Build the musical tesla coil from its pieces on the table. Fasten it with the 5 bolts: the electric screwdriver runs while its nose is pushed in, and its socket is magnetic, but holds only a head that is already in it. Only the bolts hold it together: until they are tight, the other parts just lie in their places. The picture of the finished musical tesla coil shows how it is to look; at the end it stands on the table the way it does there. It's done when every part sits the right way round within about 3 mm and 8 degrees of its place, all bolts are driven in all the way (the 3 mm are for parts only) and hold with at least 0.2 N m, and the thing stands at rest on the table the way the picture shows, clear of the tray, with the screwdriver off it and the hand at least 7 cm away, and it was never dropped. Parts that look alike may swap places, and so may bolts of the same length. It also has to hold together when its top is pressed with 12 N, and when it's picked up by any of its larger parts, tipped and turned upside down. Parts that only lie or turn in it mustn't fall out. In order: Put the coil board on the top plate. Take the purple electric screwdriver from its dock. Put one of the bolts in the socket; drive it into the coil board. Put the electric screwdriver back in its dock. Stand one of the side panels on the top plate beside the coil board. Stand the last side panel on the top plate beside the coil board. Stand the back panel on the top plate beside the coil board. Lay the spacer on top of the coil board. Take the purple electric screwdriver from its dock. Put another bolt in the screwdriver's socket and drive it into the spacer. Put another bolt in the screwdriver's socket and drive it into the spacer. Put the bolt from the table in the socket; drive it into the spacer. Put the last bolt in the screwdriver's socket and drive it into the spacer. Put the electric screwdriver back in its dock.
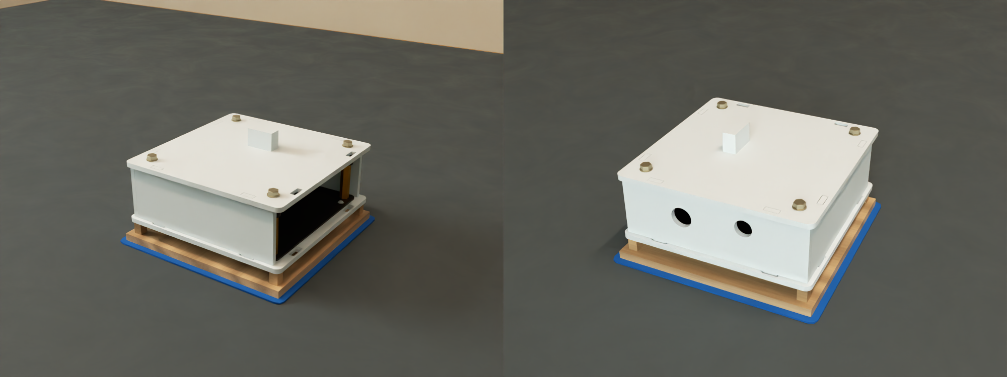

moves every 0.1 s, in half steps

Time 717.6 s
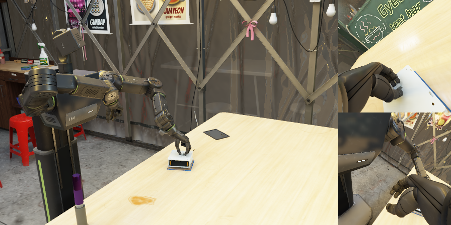C518 R430629643472596510538501593020t512522604i520556605m505556605r491534555l482532550e389565563 L513688673501600495402502521016t513475605i520446606m505447605r492465549l482466545e474620751

Lr500501505l500501504
Lr500500504l500500503
Ll500500502
Lr500500501
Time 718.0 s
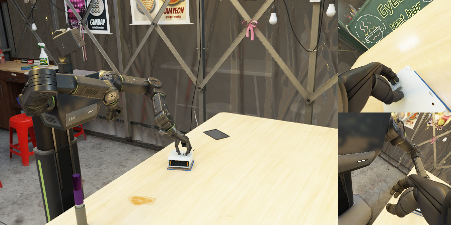C518 R430629643472596510538501593020t512522604i520556605m505556605r491534555l482532550e389565563 L513688673501600495402502521022t513478605i520444606m505443605r492466555l482467550e474620751

hold
Li500501500
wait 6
L497500500
L497502500
L497504500
L499506499t499500500
hold
Lt499500500
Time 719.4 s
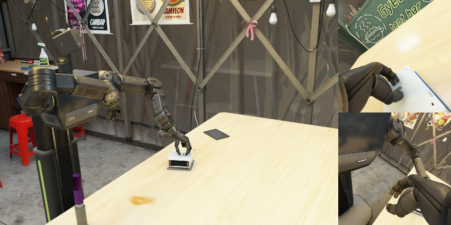C518 R430629643472596510538501593020t512522604i520556605m505556605r491534555l482532550e389565563 L513689673501600495402502521022t512478604i520444606m505444605r492466555l482467550e474620750

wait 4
Lt501500500
Le493514501
L496498501
L496490501
